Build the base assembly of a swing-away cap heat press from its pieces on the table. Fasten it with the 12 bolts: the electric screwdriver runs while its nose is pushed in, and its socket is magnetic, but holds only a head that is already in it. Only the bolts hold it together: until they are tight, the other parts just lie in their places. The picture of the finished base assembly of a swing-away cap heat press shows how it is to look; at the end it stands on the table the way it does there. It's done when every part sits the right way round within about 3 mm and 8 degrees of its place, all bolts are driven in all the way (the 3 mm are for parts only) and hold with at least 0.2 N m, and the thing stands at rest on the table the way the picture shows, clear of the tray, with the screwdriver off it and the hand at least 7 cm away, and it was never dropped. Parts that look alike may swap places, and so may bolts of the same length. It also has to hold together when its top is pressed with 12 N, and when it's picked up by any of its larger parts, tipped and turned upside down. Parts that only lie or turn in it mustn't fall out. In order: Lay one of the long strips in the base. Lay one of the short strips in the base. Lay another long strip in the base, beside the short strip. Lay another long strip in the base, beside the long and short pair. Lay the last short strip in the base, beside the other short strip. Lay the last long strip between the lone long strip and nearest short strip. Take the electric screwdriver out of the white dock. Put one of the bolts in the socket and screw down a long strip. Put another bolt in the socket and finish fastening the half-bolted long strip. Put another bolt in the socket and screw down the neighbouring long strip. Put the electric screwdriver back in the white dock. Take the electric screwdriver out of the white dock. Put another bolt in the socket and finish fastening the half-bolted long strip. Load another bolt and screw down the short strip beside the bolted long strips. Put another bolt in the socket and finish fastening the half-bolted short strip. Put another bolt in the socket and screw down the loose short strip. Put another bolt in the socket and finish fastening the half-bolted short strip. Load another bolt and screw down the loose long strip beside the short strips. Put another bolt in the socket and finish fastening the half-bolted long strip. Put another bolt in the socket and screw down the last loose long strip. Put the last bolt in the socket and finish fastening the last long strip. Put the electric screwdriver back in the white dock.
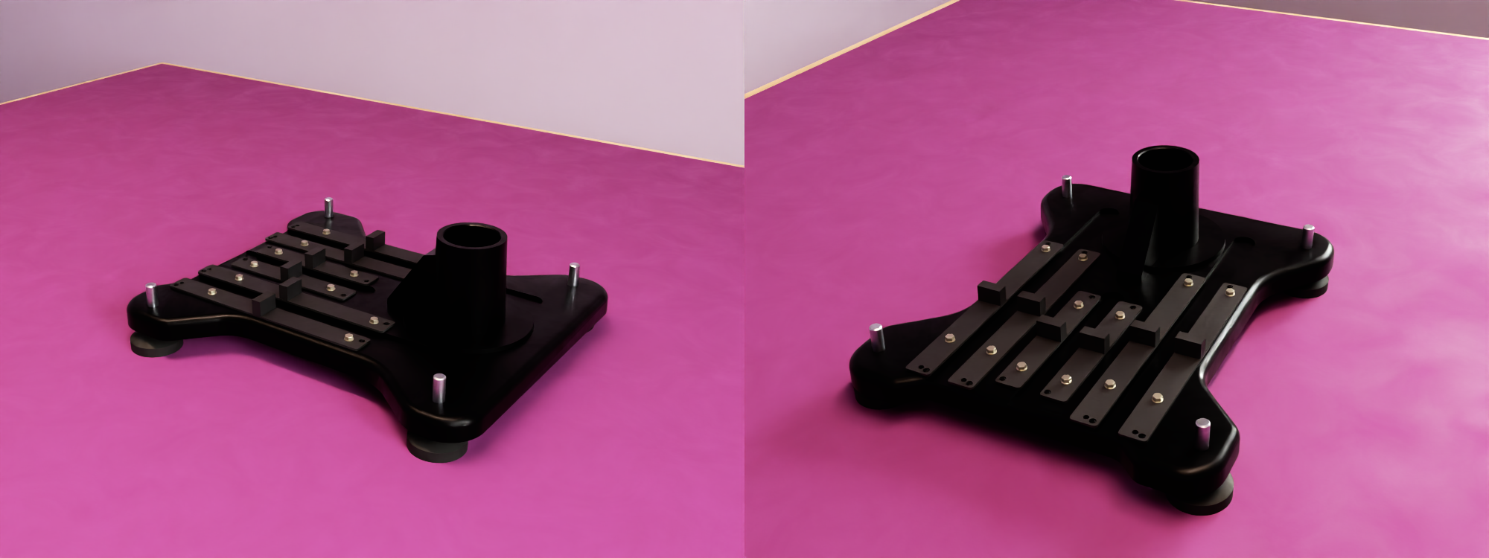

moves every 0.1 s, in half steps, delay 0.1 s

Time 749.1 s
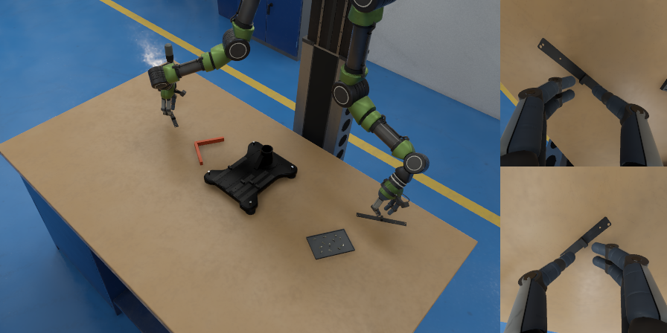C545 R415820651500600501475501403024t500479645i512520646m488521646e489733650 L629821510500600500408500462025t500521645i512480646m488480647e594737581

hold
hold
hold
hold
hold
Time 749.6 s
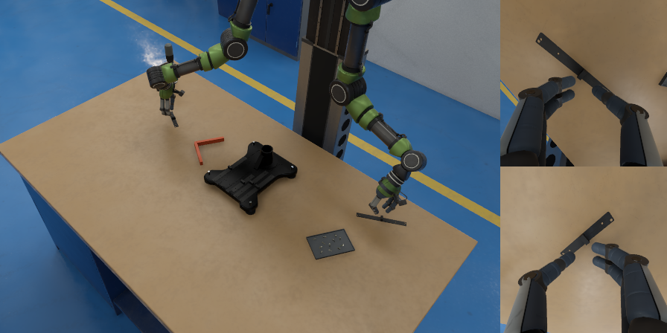C545 R414821653501600500475500403024t500479645i512520646m488521647e488733650 L627820512501600500407501462025t500521645i512480646m488480647e593737582

hold
hold
hold
hold
hold
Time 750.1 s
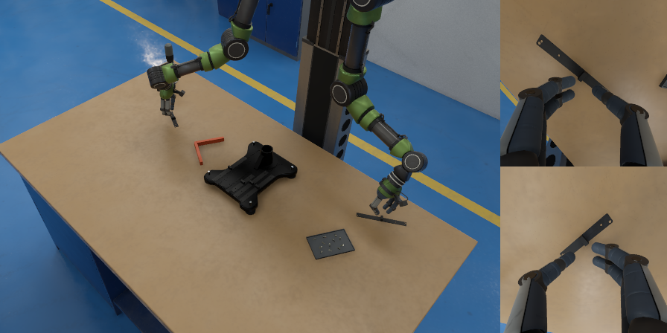C545 R414820652500600500475500403024t500479645i512520646m488521647e489733650 L628821511501600500407500462025t500521645i512480646m488480647e593737582

hold
hold
hold
hold
hold
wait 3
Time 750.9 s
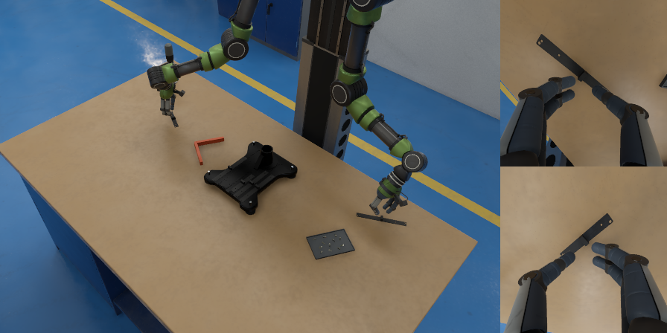C545 R414820652500600500475500403024t500479645i512520646m488521647e489733650 L628821511501600500407500462025t500521645i512480646m488480647e593737582

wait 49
Rt500502500i500498500m500498500
R502502500t500504499i500497499m500496499
R504508499t500512496i500491497m500490497
R506510499t500519492i500485495m500485495
R506512499t500515494i500488496m500488496
R506512499t500492504i500505503m500506503
R506512499i500510504m500510504
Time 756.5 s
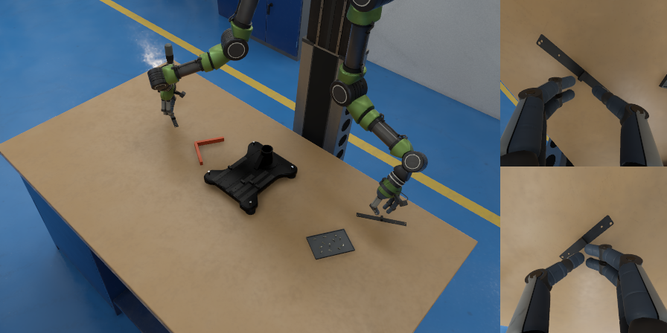C545 R415822652500600500475500403000t500495639i512508643m488508643e488733650 L628820511501600500407500462025t500521645i512480646m488480647e593737582

R504512499
R502512500
R502512500t500498500
R502512500
R502512500
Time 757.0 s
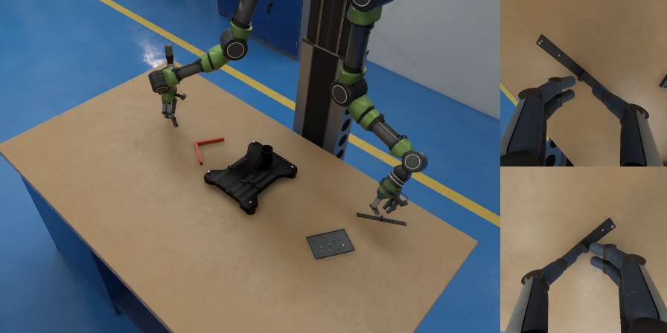C545 R415825652500600500475500403019t500481646i512517646m488517647e488733649 L628820511501600500407500462025t500521645i512480646m488480647e593737582

R500512500
R500510500
R500506502
R502504502
R502504502
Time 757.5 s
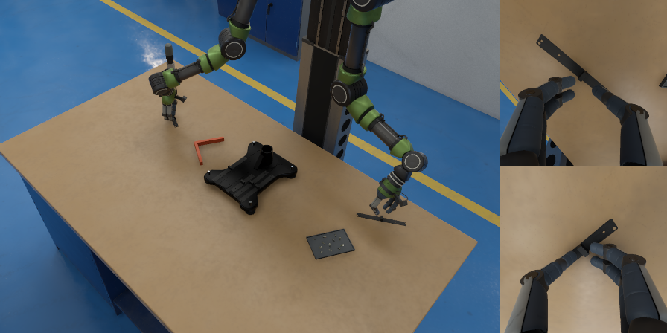C545 R415828652500600500475500403019t500481645i512517646m488517647e486732649 L628820511501600500407500462025t500521645i512480646m488480647e593737582

R502504500
R502504500
R502504500
R502498500
hold
hold
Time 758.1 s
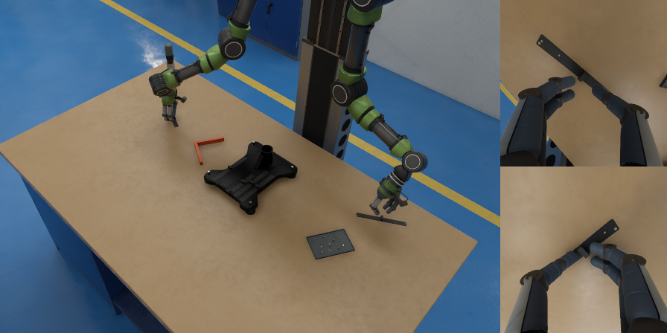C545 R415828652500600500475500403019t500481645i512517646m488517647e486732649 L628821511500600500407500462025t500521645i512480646m488480647e593737582

hold
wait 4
R500500502
hold
Rt500504500i500495500m500495500
hold
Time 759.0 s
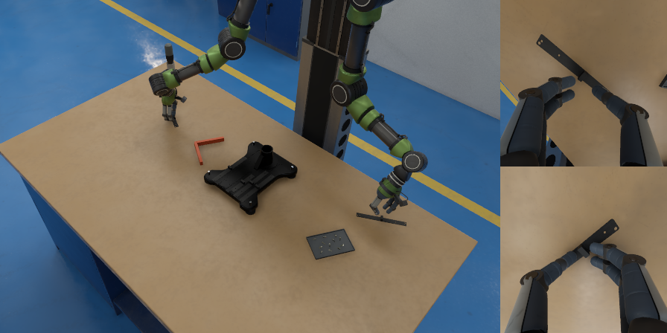C545 R415828652500600500475500403019t500481645i512517646m488517647e486732649 L628820511501600500407500462025t500521645i512480646m488480647e593737582

Rt500504500
Rt500504500i500495500m500495500
Rt500504500i500495500m500495500
Rt500504500m500495500
Rt500504500i500499500m500495500
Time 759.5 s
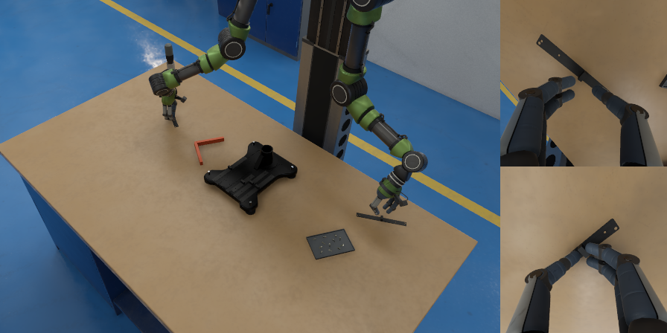C545 R415828652500600500475500403006t500487645i512511647m488510647e486732649 L628821511501600500407500462025t500521645i512480646m488480647e593737582

Rt500504500m500495500
Rt500504500i500501500m500496500
Rt500505500
Rt500502499i500497499m500498499
Rt500506497i500492497m500495497
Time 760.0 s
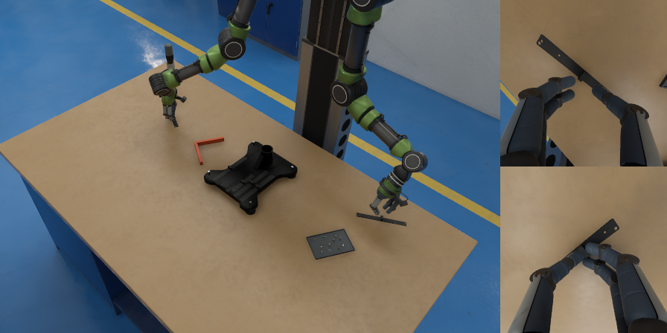C545 R415828652500600500475500403000t500492646i512512647m488504647e486732649 L628820511501600500407500462025t500521645i512480646m488480647e593737582

Rt500510494i500488495m500492495
Rm500492496
R502498500t500510495i500489496
hold
hold
hold
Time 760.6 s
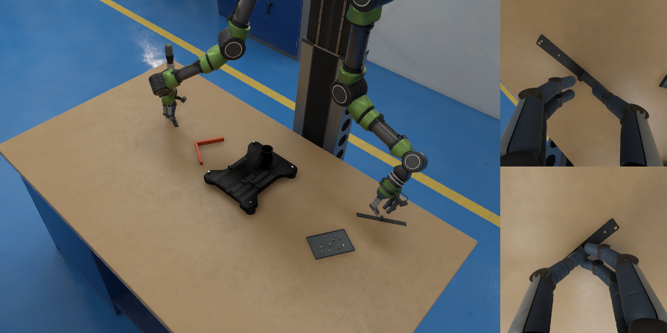C545 R415828652500600500475500403000t500493644i512510646m488501644e486732649 L628820511501600500407500462025t500521645i512480646m488480647e593737582

hold
hold
hold
hold
hold
hold
hold
hold
hold
hold
Rt500509496
hold
hold
hold
hold
Ri500489495
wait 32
Ri500488495
R502488498
R503470496500502500500
R508458481498506502500
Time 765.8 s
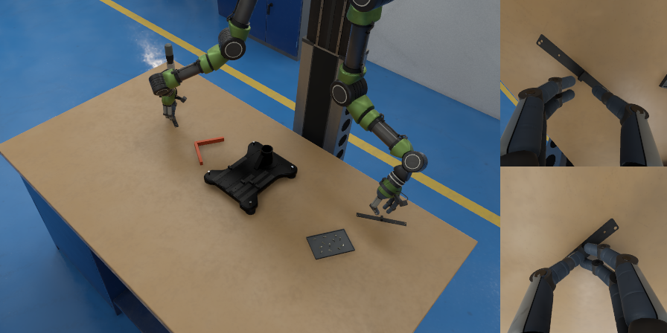C545 R415828652500600500475500403000t500493644i512509646m488500644e486732649 L628820511501600500407500462025t500521645i512480646m488480647e593737582

R514454460493512505500
R527460434491520506500
R537468411486526508500
R548472397484528507500
R555472390484530507500
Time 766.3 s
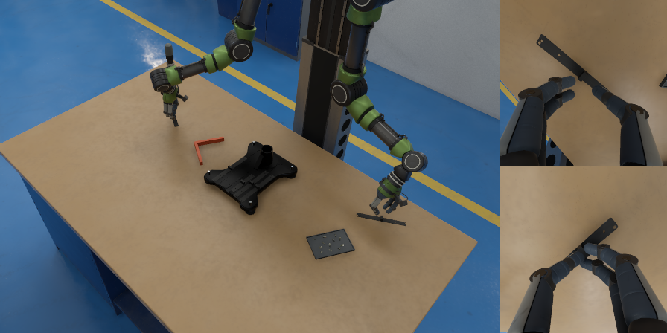C545 R418820643497600496467496406000t500493644i512509646m488500644e493734649 L628820511501600500407500462025t500521645i512480646m488480647e593737582

R557472391484530507500
R557474393484532507500
R554480396484532507500
R554486398484532507500
R554488400486530508500
